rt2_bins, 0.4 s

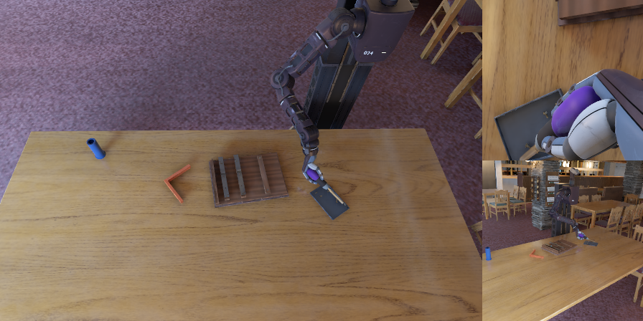R 541 -241 70, 73 60 -34, 5 -53 -84, 22, tips 13 22 104, 19 54 105, 6 57 104, -8 36 47, -18 35 43. Base. Camera 1117 -612 1180, -52 4 -85, 4 100 2

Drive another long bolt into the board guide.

0 131 130 128 128 128 128 234 128 128 128 128 128 128 128 128 128 128 128 128 128 128 128 128 128 128
